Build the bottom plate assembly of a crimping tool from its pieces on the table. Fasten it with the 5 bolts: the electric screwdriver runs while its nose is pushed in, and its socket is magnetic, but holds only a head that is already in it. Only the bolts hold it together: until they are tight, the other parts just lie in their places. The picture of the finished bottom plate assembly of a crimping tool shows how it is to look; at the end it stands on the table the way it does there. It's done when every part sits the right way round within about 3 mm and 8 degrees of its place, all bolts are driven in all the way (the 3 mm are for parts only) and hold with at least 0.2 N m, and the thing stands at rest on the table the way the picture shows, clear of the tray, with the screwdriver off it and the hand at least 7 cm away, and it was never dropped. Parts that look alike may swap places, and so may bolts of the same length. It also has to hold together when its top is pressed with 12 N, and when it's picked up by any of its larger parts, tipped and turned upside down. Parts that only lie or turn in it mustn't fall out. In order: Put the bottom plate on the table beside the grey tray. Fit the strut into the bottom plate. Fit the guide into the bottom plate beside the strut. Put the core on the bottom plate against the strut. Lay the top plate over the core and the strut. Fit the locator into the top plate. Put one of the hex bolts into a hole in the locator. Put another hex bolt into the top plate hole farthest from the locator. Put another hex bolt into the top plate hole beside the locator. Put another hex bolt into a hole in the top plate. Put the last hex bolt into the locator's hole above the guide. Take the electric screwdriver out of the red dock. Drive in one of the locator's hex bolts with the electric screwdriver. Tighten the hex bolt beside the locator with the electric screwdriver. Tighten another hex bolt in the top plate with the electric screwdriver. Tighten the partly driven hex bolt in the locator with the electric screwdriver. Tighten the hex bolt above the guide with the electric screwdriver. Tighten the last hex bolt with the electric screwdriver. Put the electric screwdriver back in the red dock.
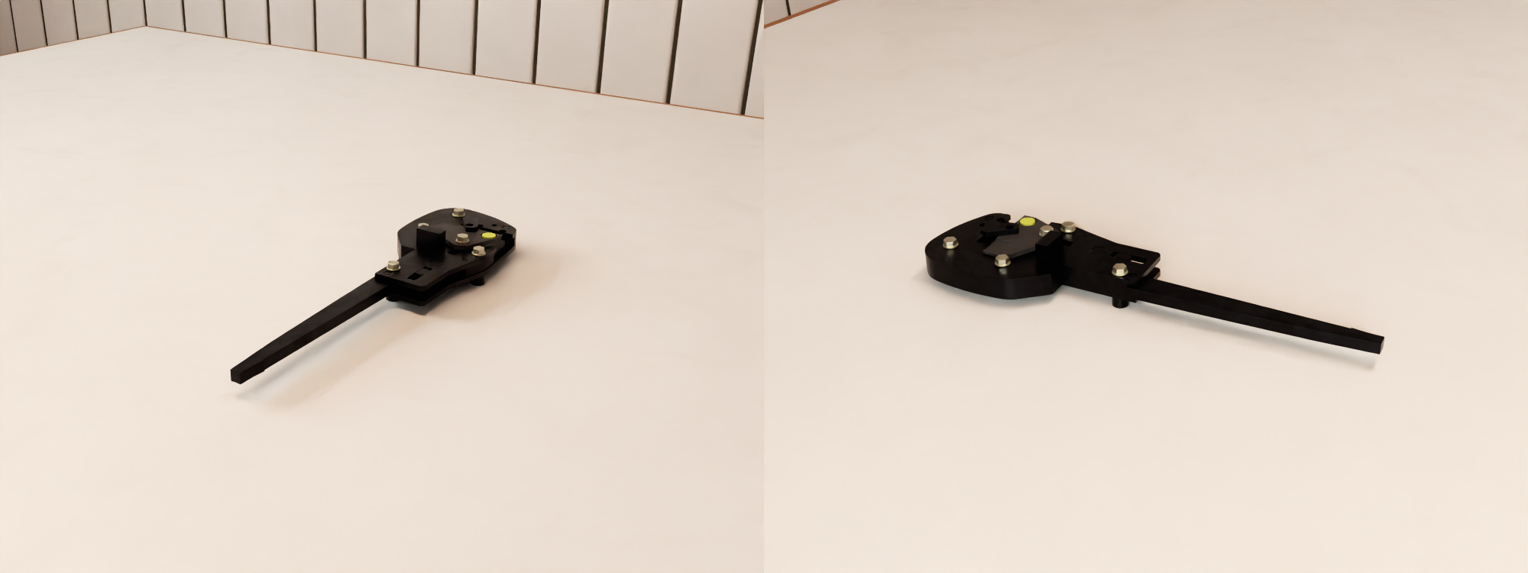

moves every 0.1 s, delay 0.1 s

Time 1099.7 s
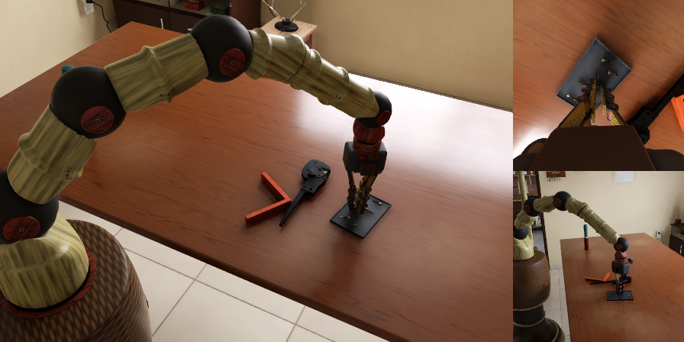C540 R562716477499600496400499498008e482593440

R500485499
R499490499
hold
hold
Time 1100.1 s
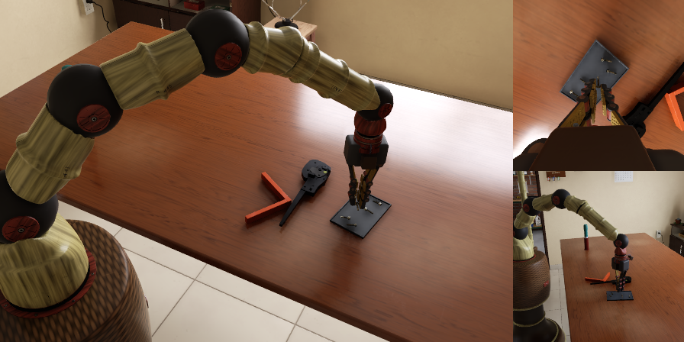C540 R562712477500600496400499498008e481591440

hold
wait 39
R500495499
R499491500
R498488502503498502500
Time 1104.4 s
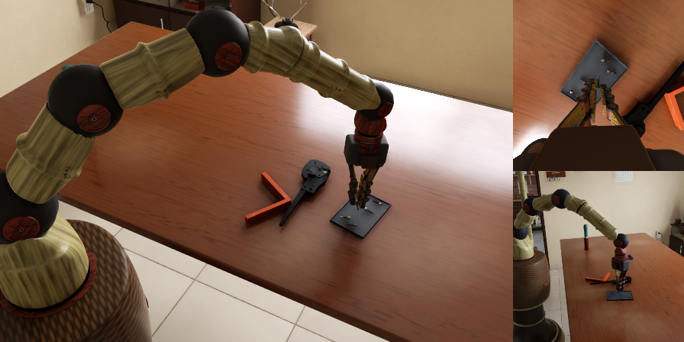C540 R563711477500600496400499498008e481590439

R496487504506496504500
R494488507511494508500
R491490511516491511500
R487494515522488514500
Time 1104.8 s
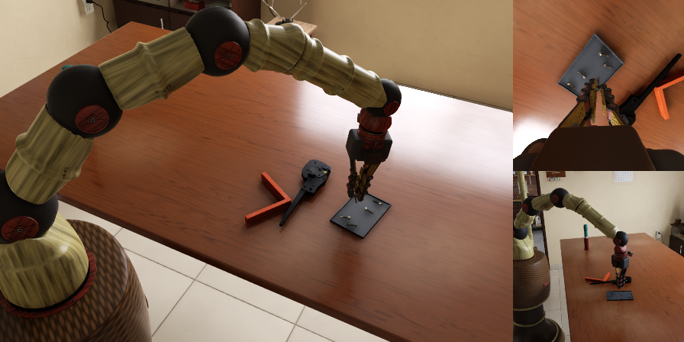C540 R560707480489599509401490489008e482590436

R485497518527487516500
R484498520530487516500
R485497521532487515500
R485496520533488513500
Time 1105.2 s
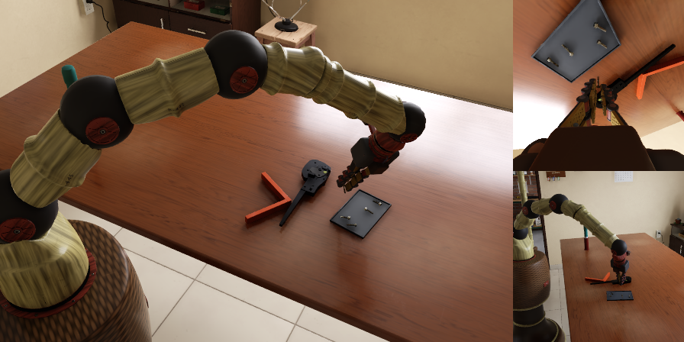C540 R555706488465584542409479465008e491600430

R485496518532489512500
R485496518532491511500
R485496518532492510500
R485498518532494509500
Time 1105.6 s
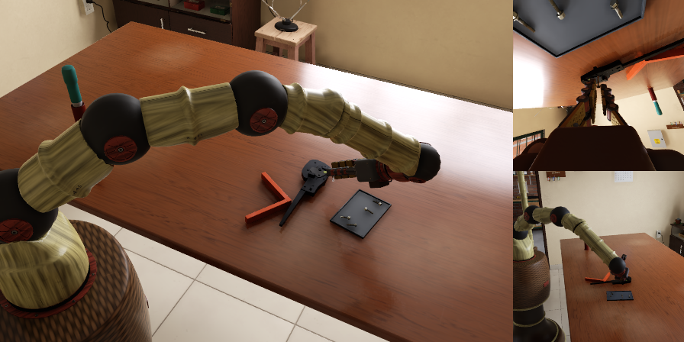C540 R550705495447553566418487445008e498617426

R486499516531495508500
R488502513525497507500
R491505509519498505500
R494505505511499503500
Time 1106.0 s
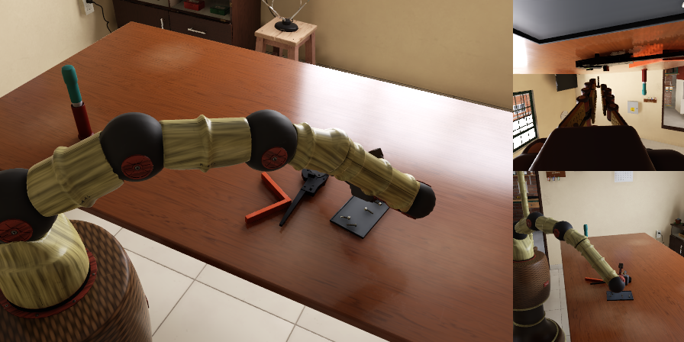C540 R546707500439522576422500438008e502634427

R496505502
R498502501
hold
hold
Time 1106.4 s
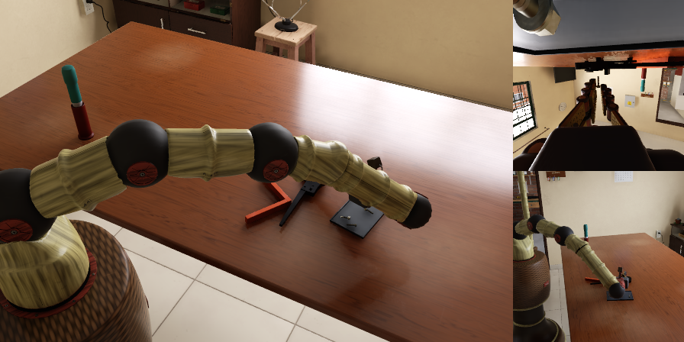C540 R546709501439518577422502438008e503638427

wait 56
R498500500
R497502500501500500500
R496504500
R497503500
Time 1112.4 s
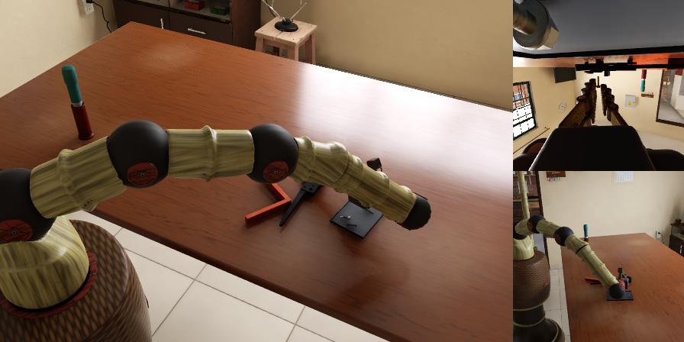C540 R545710501439518577422502438008e503639427

R498501500500501500500
R498500499
R498500499
R499500499
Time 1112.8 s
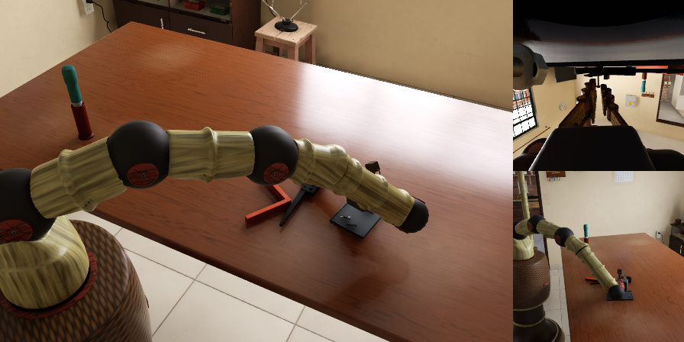C540 R545712500440517578421502438008e503640427

R499501500
R498501500
hold
R498499500
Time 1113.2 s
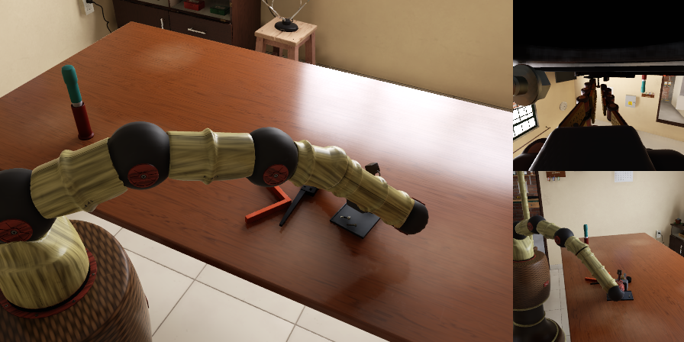C540 R545713500440518578421502438008e503640427

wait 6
R499498500500500500507
hold
hold
hold
